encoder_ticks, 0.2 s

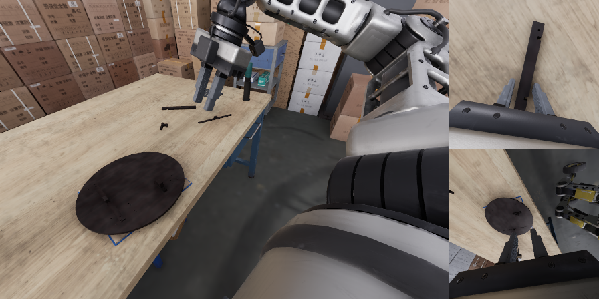R joints 140 76 -116 111 -60 87 127, 383 -289 294, 17 35 -92, -98 3 -17, 27. L joints 92 15 -127 46 -84 65 94, 627 249 20, 17 30 -94, 87 -50 0, 37. Torso joints 336. Base. Head -46 40. Camera 99 -61 459, 53 -55 -64, -72 -70 0
3646,2910,730,3315,1365,3037,3496,27,3091,2216,601,2575,1097,2793,3120,37,336,0,0,2048,1526,2502

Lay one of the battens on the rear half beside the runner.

3646,2911,730,3315,1365,3037,3496,27,3084,2212,601,2566,1096,2789,3119,37,336,0,0,2048,1527,2502
